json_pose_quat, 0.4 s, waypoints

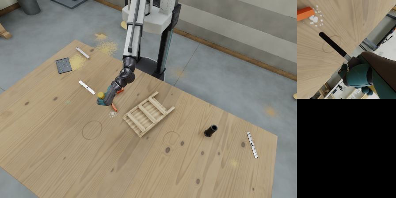R 833 180 172, 50 -83 -25, 73 55 -41, 0, tips 36 65 102, 19 32 73, 5 28 74, -8 26 68, -20 27 68. Base. Camera 1124 621 943, -50 -21 -84, -49 87 7
{"arm": {"position": [0.833, 0.180, 0.172], "rotation": [0.456, 0.234, 0.755, -0.410], "gripper": 0.000, "thumb": [0.036, 0.065, 0.102], "index": [0.019, 0.032, 0.073], "middle": [0.005, 0.028, 0.074], "ring": [-0.008, 0.026, 0.068], "little": [-0.020, 0.027, 0.068]}, "base": [0.000, 0.000, 0.000]}

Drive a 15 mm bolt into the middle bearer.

{"arm": {"position": [0.771, 0.049, 0.187], "rotation": [0.408, 0.364, 0.675, -0.496], "thumb": [0.034, 0.068, 0.100], "index": [0.019, 0.030, 0.070], "ring": [-0.009, 0.028, 0.056], "little": [-0.017, 0.027, 0.052]}}
